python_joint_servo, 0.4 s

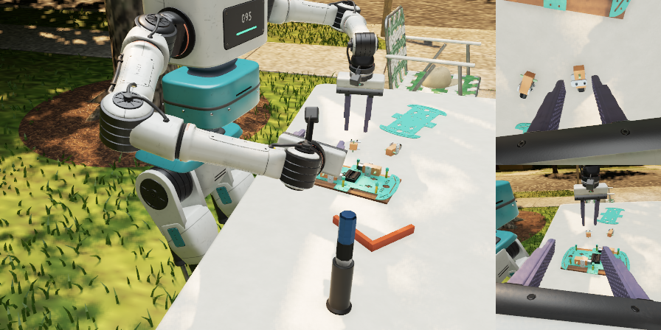R joints 66 62 -83 88 -22 73 -90, 416 -148 215, -21 95 -24, 97 17 -18, 77. L joints 73 53 -84 118 -104 96 -11, 379 252 89, -4 15 -99, -97 -26 0, 44. Torso joints 352. Base. Camera 742 -1046 658, -44 77 -47, 87 49 -1
right.servo_j([1.161, 1.078, -1.443, 1.533, -0.377, 1.274, -1.568])
right.gripper.move(0.077)
left.servo_j([1.277, 0.925, -1.473, 2.065, -1.822, 1.684, -0.183])
left.gripper.move(0.044)
torso.move(0.352)
base.move(0.000, 0.000, 0.000)

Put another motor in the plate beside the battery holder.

left.servo_j([1.265, 0.904, -1.490, 2.048, -1.843, 1.685, -0.185])
